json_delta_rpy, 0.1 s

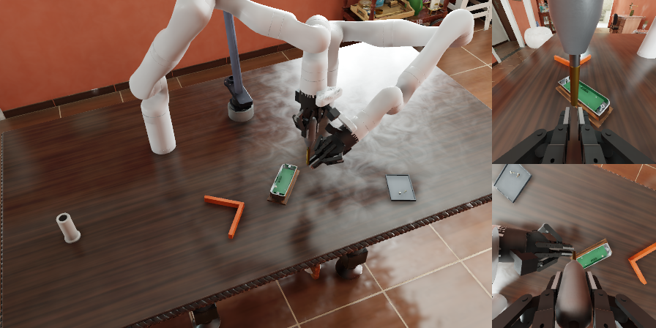R 430 74 234, 1 0 -100, 32 -95 0, 35. L 429 102 85, 7 -88 -47, -100 -8 0, 10. Camera 1359 -447 1132, -68 23 -70, 36 93 -4

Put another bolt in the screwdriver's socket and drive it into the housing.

{"right": {"grip": 0.30}, "left": {"position": {"x": -0.8, "y": 15.6, "z": 3.4}, "rotation": {"roll": 0.3, "pitch": 1.4, "yaw": 0.7}}}
